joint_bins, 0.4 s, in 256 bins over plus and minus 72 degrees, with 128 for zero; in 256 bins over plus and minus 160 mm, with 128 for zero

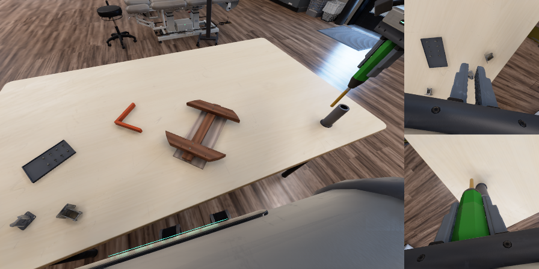R joints 109 86 -93 79 -93 106 -81, 362 -575 276, 1 -2 -100, 96 -28 1, 33. L joints 102 62 -73 105 -76 115 -22, 391 300 353, 0 0 -100, -94 -35 0, 12. Torso joints 400. Base. Head -15 55. Camera 110 -19 502, 55 -15 -82, -26 -97 0

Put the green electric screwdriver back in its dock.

125 118 130 88 123 125 98 1 128 128 128 128 128 128 128 27 126 128 128 128 128 128
